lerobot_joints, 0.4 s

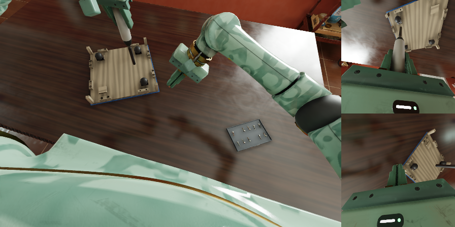R joints 69 6 -68 81 112 -95 95, 440 107 912, -24 50 -83, 8 86 50, 3. L joints 86 55 -60 116 120 -126 100, 497 269 1059, 31 1 -95, 0 100 1, 30. Torso joints 307. Base. Camera 138 19 1321, 42 13 -90, 29 -96 0
{"right_j1.pos": 69.3, "right_j2.pos": 6.3, "right_j3.pos": -68.2, "right_j4.pos": 81.1, "right_j5.pos": 112.4, "right_j6.pos": -94.7, "right_j7.pos": 95.4, "right_grip.pos": 2, "left_j1.pos": 85.6, "left_j2.pos": 55.2, "left_j3.pos": -60.2, "left_j4.pos": 116.0, "left_j5.pos": 120.4, "left_j6.pos": -126.1, "left_j7.pos": 99.7, "left_grip.pos": 27, "t1.pos": 306.9, "forward.pos": 0.0, "left.pos": 0.0, "turn_left.pos": 0.0}

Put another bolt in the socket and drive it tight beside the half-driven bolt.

{"right_j1.pos": 59.6, "right_j2.pos": 9.3, "right_j3.pos": -61.0, "right_j4.pos": 75.8, "right_j5.pos": 123.1, "right_j6.pos": -84.4, "right_j7.pos": 100.0, "right_grip.pos": 5, "left_j1.pos": 95.9, "left_j2.pos": 47.7, "left_j3.pos": -68.3, "left_j4.pos": 121.0, "left_j5.pos": 127.3, "left_j6.pos": -128.4, "left_j7.pos": 115.9, "left_grip.pos": 0, "t1.pos": 307.0, "forward.pos": 0.0, "left.pos": 0.0, "turn_left.pos": 0.0}
